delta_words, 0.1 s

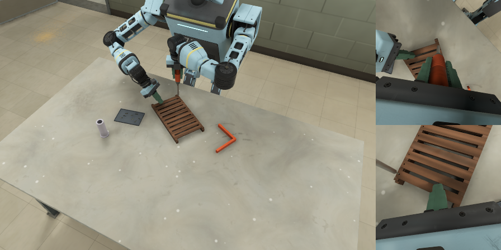R -156 1077 1090, 56 79 -27, -43 -1 -90, 0. L -56 939 1148, 0 100 0, 100 0 -2, 29. Base. Camera 1118, 0 76 65, 100 0 0

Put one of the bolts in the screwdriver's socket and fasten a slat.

R down 4 tipaway 0 L down 2 close 29
